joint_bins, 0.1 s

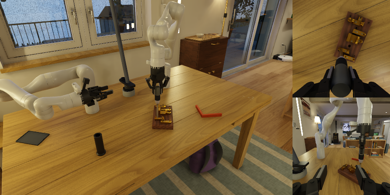R joints -90 91 -83 116 1 64 97, 333 -304 260, 0 100 0, 100 0 0, 60. L joints 30 39 -27 69 17 75 145, 456 -56 232, 1 -2 -100, 36 93 -1, 31. Camera 1186 -616 687, -73 49 -48, 57 82 -3

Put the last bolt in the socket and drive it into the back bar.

128 128 128 128 128 128 128 180 128 129 128 128 128 128 128 0
